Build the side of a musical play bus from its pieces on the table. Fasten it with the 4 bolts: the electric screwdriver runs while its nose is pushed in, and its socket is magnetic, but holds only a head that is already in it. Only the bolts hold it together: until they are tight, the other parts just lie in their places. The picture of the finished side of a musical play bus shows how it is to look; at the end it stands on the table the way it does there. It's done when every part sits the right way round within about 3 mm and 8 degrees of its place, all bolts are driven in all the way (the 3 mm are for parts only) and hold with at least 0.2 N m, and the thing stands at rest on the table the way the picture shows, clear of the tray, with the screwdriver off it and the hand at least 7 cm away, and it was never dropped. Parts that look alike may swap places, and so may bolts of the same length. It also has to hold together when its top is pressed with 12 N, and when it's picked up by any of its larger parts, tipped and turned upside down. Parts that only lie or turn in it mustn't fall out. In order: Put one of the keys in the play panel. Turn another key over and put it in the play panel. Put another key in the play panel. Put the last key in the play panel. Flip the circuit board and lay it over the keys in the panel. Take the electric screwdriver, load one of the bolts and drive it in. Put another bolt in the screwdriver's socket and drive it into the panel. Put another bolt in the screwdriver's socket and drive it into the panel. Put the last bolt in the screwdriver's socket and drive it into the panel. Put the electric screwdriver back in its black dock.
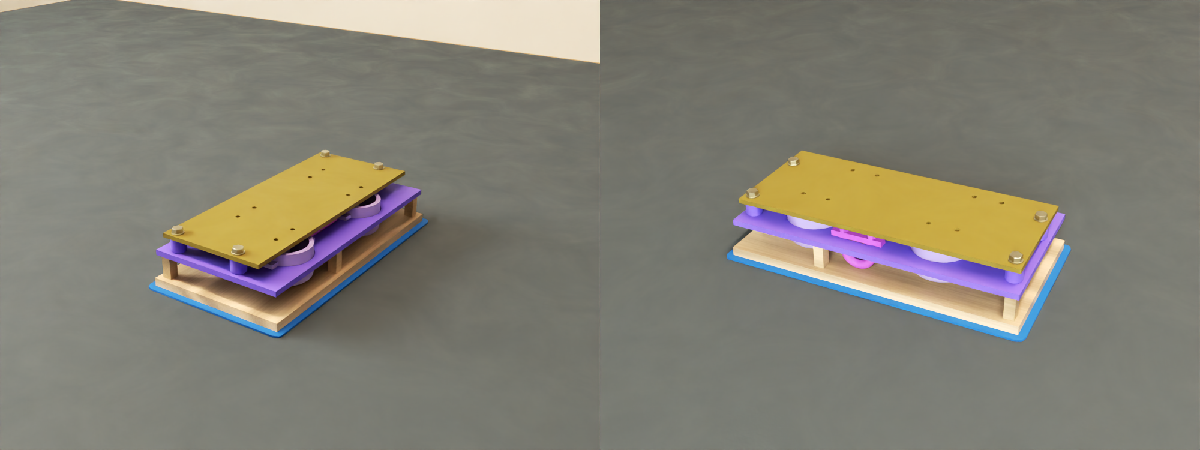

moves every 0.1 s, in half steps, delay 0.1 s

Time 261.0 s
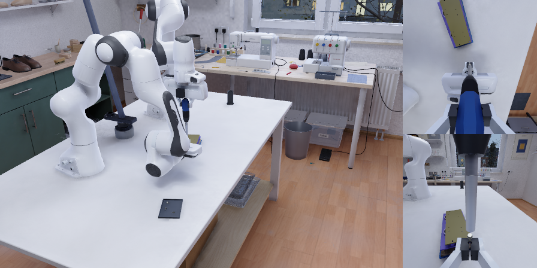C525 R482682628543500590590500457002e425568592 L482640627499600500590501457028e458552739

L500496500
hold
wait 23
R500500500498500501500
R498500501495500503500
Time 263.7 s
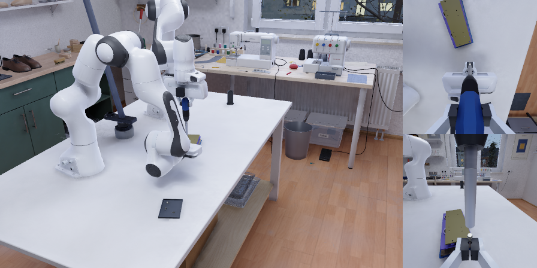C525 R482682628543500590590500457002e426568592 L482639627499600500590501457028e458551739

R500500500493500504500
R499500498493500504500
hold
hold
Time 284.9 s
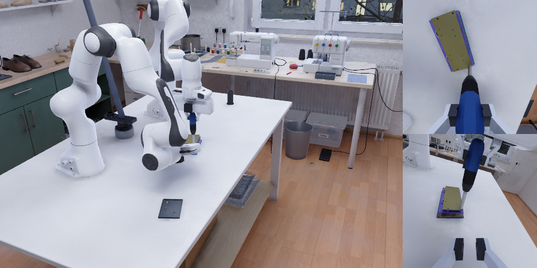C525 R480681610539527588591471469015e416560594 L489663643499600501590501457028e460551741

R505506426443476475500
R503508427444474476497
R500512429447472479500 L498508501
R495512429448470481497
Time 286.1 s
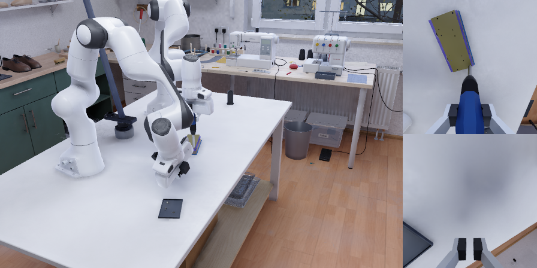C525 R476690562514592537547461579009e411555597 L489663643499600501590501457028e460551741

R476530431462454505500e528516505
R476526440464460506500
R480524452471464505500 L501508502
R483520461478472505500
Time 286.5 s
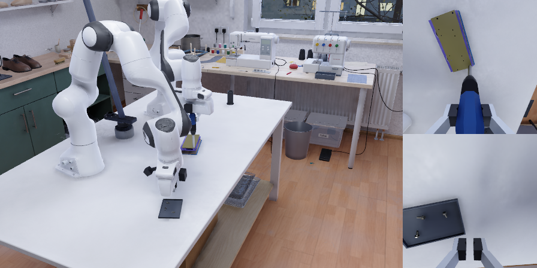C525 R471695548503599513517487598009e416559597 L489663643499600501590501457028e460551741

R490514474484482504500 L500508500
R494508485490490503500
R497504495
hold
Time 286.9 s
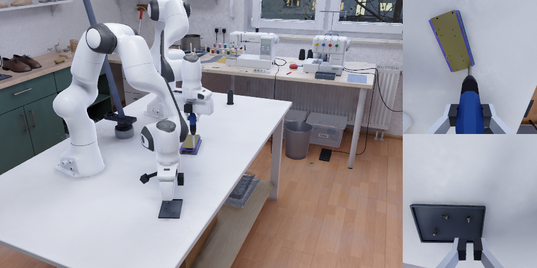C525 R468698541499600501502499600009e419561597 L489664643499600501590501457028e460551740

L501508502
hold
hold
hold
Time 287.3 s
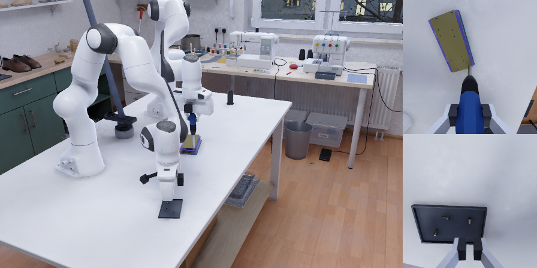C525 R468698541499600501502499600009e419561597 L489664643499600500590501457028e461551740

hold
L500508500
hold
hold
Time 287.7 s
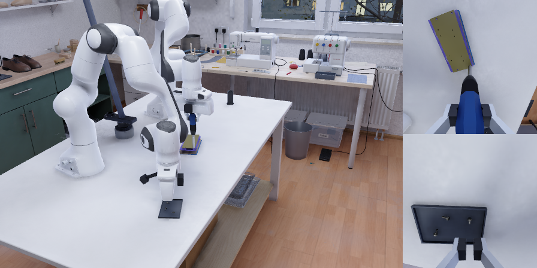C525 R468698541499600501502499600009e419561597 L489664643499600501590501457028e461551740

hold
hold
hold
hold
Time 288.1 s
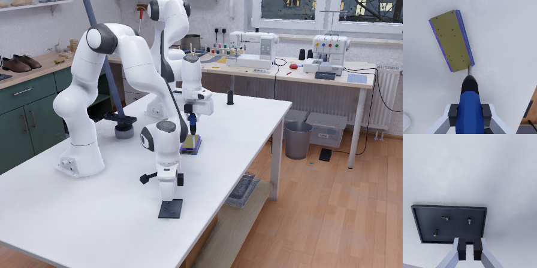C525 R468698541499600501502499600009e419561597 L489664643499600501591501458028e461551740

hold
hold
hold
hold
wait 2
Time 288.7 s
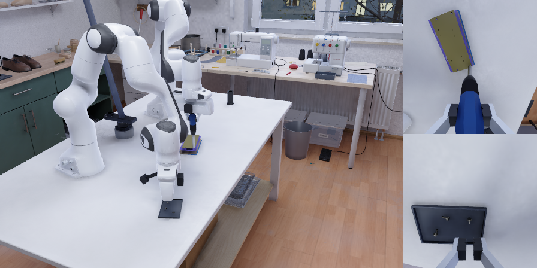C525 R468698541499600501502499600009e419561597 L489664643499600501590501457028e461551740

hold
hold
hold
hold
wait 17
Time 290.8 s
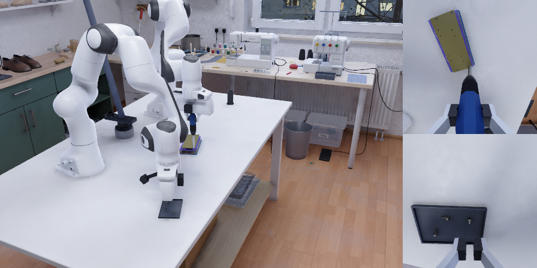C525 R468698541499600501502499600009e419561597 L489664643499600501590501457028e461551740

hold
hold
hold
hold
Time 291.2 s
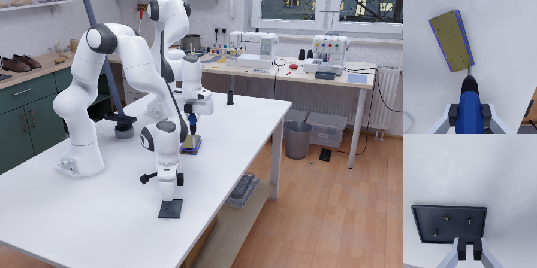C525 R468698541499600501502499600009e419561597 L489664643499600501590501457028e461551740

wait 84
R500506500
R500514500 L498504501
R500522500500498500500 L495502503497500495500
R500526500 L487502505496500489500
R499524498 L479502507495500482500
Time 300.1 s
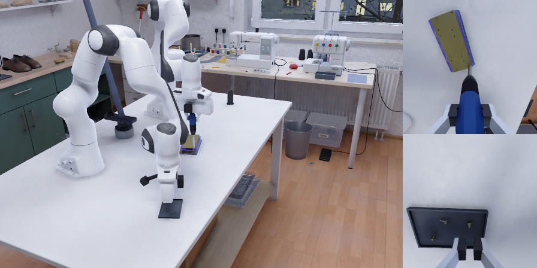C525 R468701541499600501501499600009e421562596 L488664643501600500590499457028e460551741

R499516498 L475502509493500479500
R500508500 L472504511492500477500
R498506501 L472508511492500477500
R498506501 L473508508492500477500
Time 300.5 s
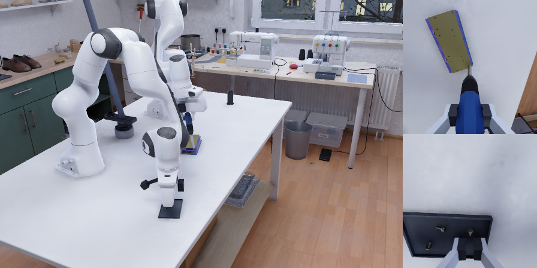C525 R468704541499600501501499600009e423565595 L483664645516599495589483458028e456549744

R500504500 L474508510493502479500
R500504500 L474510510493502479500
L473512508493500479500
L474510507494500481500
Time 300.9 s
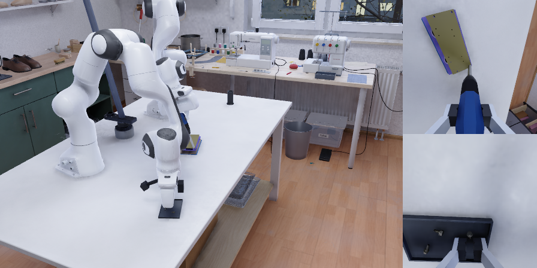C525 R468706541499600501501499600009e424565594 L477665647532594489585466459028e453548746

L481508506497500486500
L487498505
L490488503501500502500
L497482502
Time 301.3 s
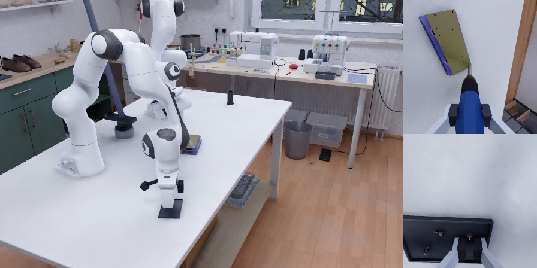C525 R468706541499600501501499600009e424565594 L473666648543589486580455460028e451548746

L498484501502500503500
L500488500
hold
hold
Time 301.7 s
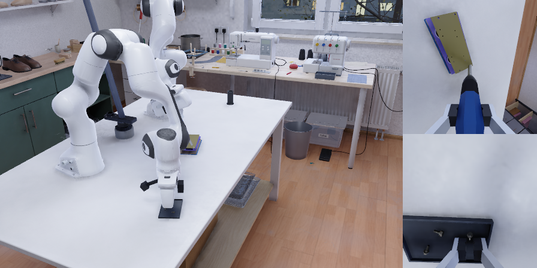C525 R468706541499600501501499600009e424565594 L472664649540591488582458460028e451547748

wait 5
R500500500500500500497
hold
hold
R500500500500500500509
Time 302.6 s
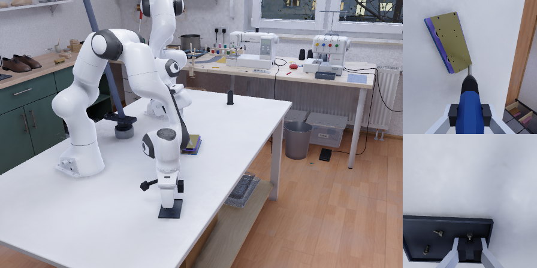C525 R468706541499600501501499600003e424565594 L472663648540591488582458460028e451547748

R500500500500500500497
hold
R500500500500500500497
hold
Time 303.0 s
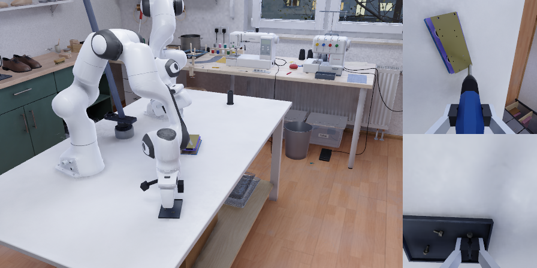C525 R468706541499600501501499600002e424565594 L472663648540591488582458460028e451547748

hold
hold
R500500500500500500496
hold
hold
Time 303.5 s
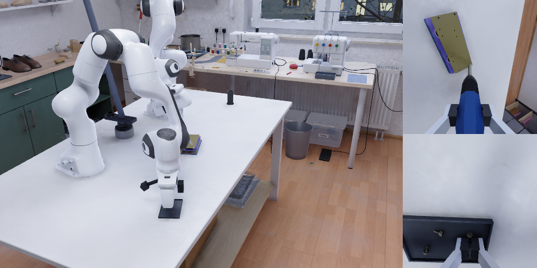C525 R468706541499600501501499600002e424565594 L472663648540591488582458460028e451547748

R500500500500500500509
hold
hold
hold
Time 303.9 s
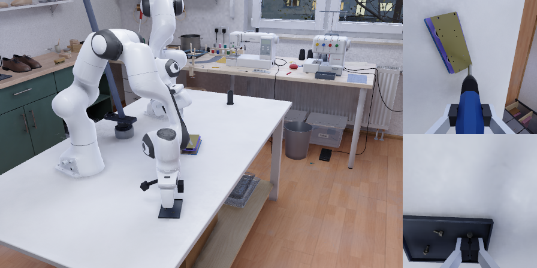C525 R468706541499600501501499600002e424565594 L472663648540591488582458460028e451547748

hold
hold
R500502500
hold
R500502500500500500509
hold
hold
R500504500
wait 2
R500502500
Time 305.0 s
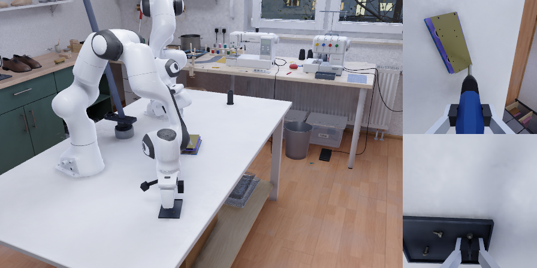C525 R468706541499600501501499600002e424566594 L472663648540591488582458460028e451547748

hold
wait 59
R500498500 L505494497500500504500
R501494502 L513488495503500510500
R502486503 L526478493506500519500
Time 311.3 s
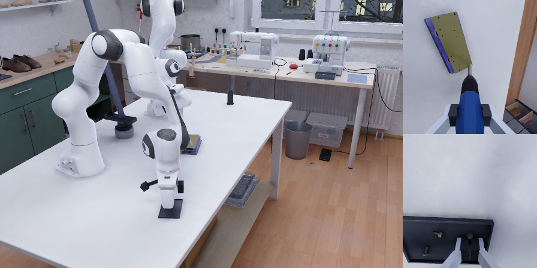C525 R468706541499600501501499600002e424566594 L472663648539591488582459460028e451547748

R503480505502502499500 L535468490509500529500
R508470514506510499500 L542454481509498536500
R512464525512518498500 L543444474509498536500
R519462538518526495500 L533434465509500532500
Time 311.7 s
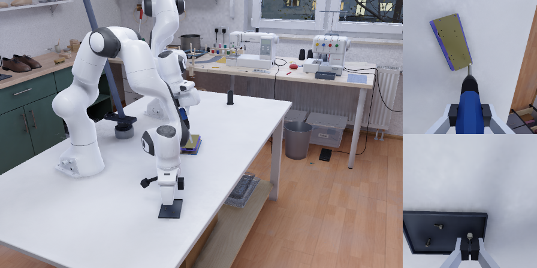C525 R468702543500600503504497600002e421563595 L479657646520598494588479458028e453547749

R520464548525532495500 L521428459507500526500
R524466564534542495500 L505430451504500516500
R528466576539548497500 L494440448502500508500
R527468579542550497500 L488458449
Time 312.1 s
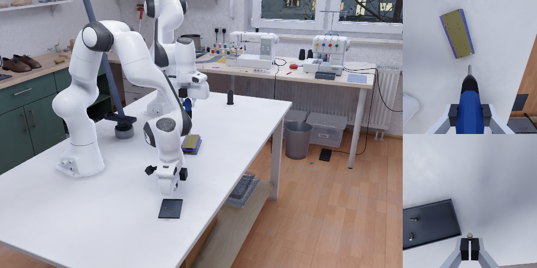C525 R473694553506598519528480594002e415558597 L484643637500600499590499457028e456548746

R527470579543550499500 L487474457
R524474580546548504500 L490492469
R521478584548548508500 L493502479
R519480583549546510500 L497508490
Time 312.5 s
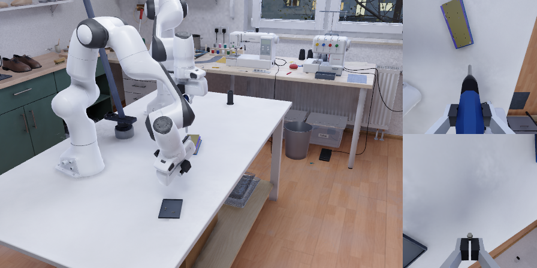C525 R478688570517589543559456568002e411555598 L481637629499600499590500457028e457550741

R515480581550542511500 L498510497
R511482581552540515500
R508486580554538518500 L501502502
R506488581555534520500
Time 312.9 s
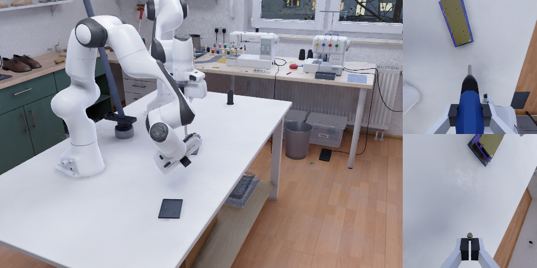C525 R482684587527572564579445527002e409554598 L481639627499600499590500457028e457551740

R502490579554532523500
R498492579555528525500
R493494579558526527500
R493496577557522528500
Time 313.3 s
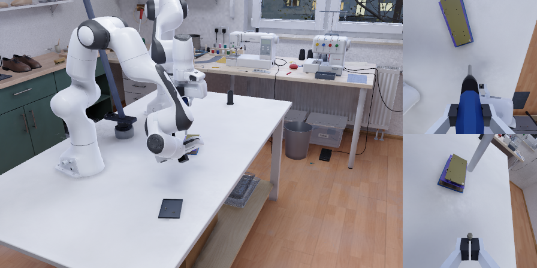C525 R482682604535549580589457487002e411555597 L481639627499600499590500457028e457551740

R493500575553518526500
R497502568548514524500e535526497
R497504561541512521500
R498504549531508515500
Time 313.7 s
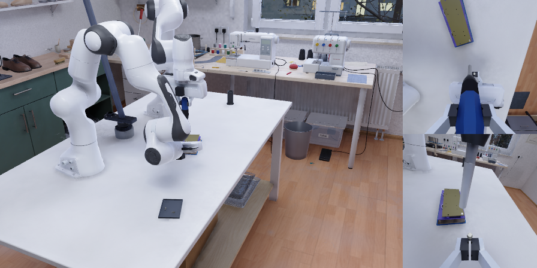C525 R481681619540524588592485463002e417559596 L481639627499600499590500457028e457551740

R499506535522504511500
R501504522513502507500
R503502514
hold
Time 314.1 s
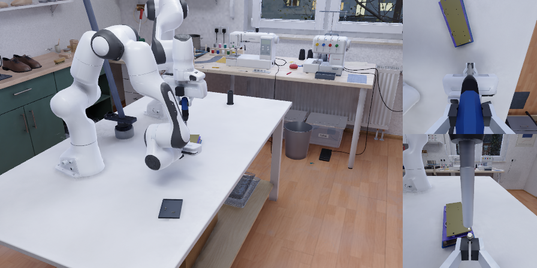C525 R481682627542512590591500458002e421563595 L481639627499600499590500457028e457551740

hold
hold
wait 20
L502504499
L503512501
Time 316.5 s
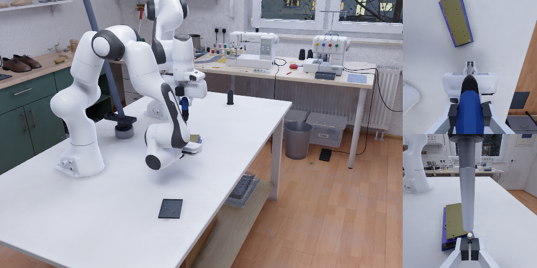C525 R482682628542512590591500458002e422563596 L481639627499600499590500457028e457551740

L504518503
L502516503
L501510502
L500508500
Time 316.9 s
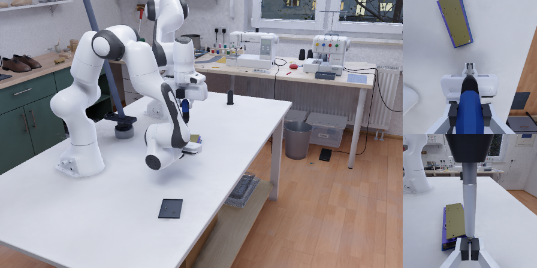C525 R482682628542512590591500458002e422563596 L482642628499600499590500457028e457551739

L500506500
L500506500
L500506500
L500508500
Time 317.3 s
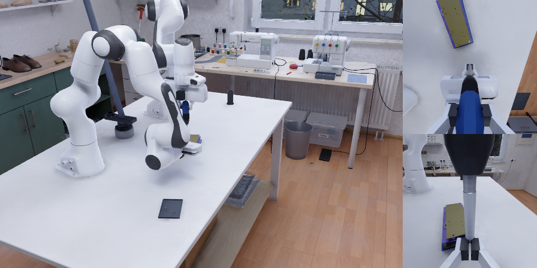C525 R482682628542512590591500458002e422563596 L482643628499600499590500457028e457552739

L500508500
L500508500
hold
hold
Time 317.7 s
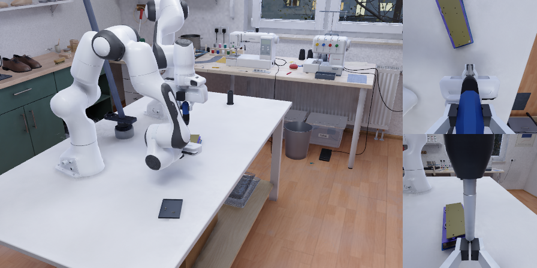C525 R482682628542512590591501458002e422563596 L482644628499600499590500457028e458552738

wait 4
L500502500
L500500500
L500498500
L498498501
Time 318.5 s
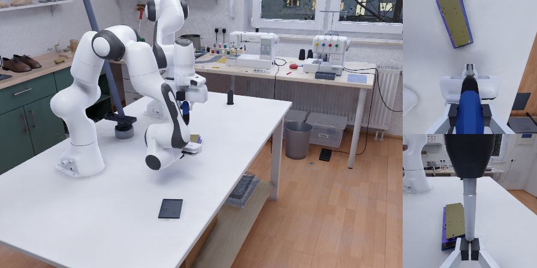C525 R482682628542512590591500458002e422563596 L482644628499600499590500457028e458552738

hold
hold
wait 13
R500500500500500500517
hold
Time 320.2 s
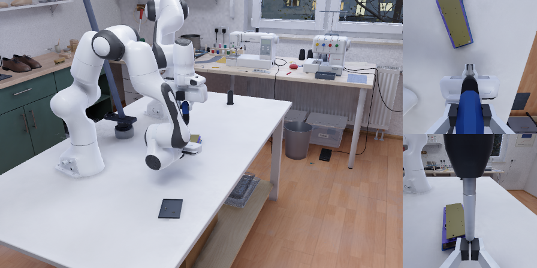C525 R482682628542512590591500458002e422563596 L482644628500600499590500457028e457552739

hold
hold
L503496501
L505496504
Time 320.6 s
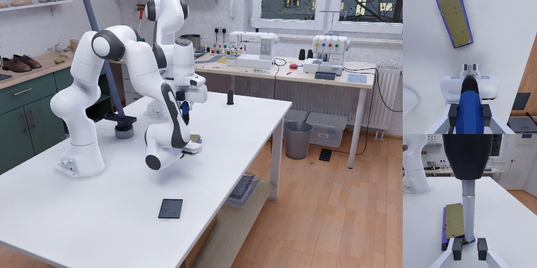C525 R482682628542512590591500458019e422563596 L482644628499600499590500457028e457552739

L507496512
L508498530
L509498550
L509506566
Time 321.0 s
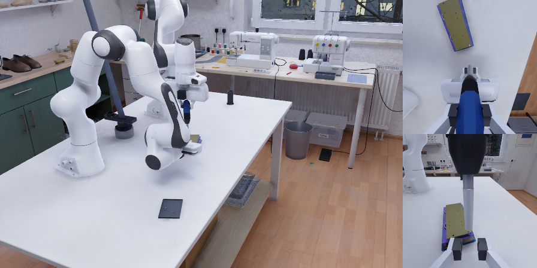C525 R482682628542512590591500458019e422563596 L483644632500600499590500457028e457551741

L507514578
L505520587
L501520589
L500520587
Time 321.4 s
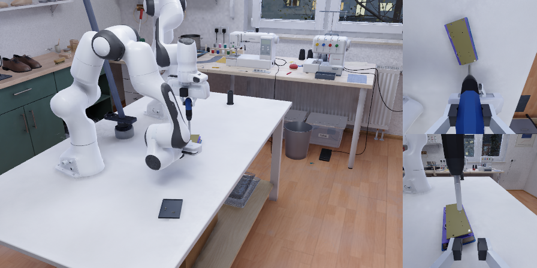C525 R482682628542512590591500458019e422563596 L484647649500600498590500457028e454546752

L501520584
L502520586
L500524587
L499524581
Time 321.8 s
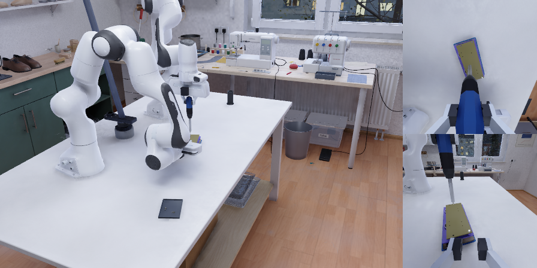C525 R482682628542512590591500458019e422563596 L485652667500600498590500457028e450543764

L499524569
L501522547
L499522528
L498518513
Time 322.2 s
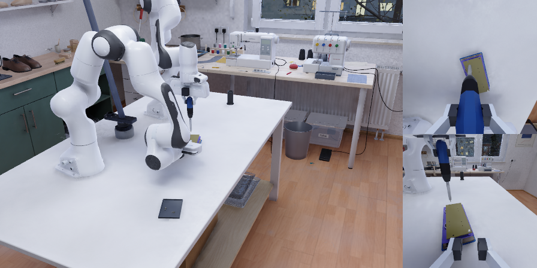C525 R482682628542512590591500458019e422563596 L485657680500600499590500457028e447542773

L499510503
L500504500
hold
hold
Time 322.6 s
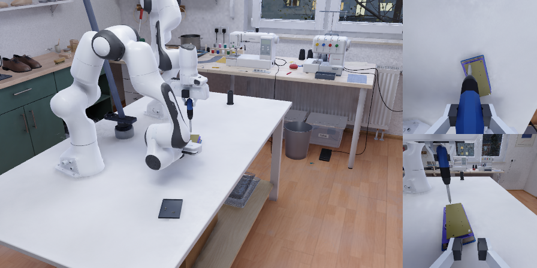C525 R482682628542512590591500458019e422563596 L484659681500600499590500457028e447542772

hold
hold
hold
hold
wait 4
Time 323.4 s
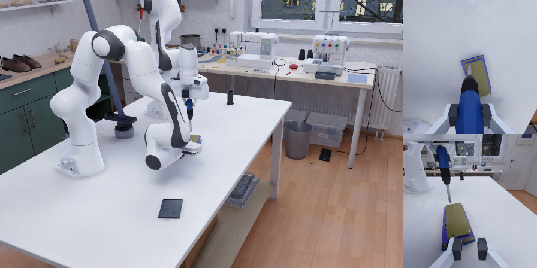C525 R482682628542512590591500458019e422563596 L484659681500600499590500457028e447542772

hold
hold
hold
hold
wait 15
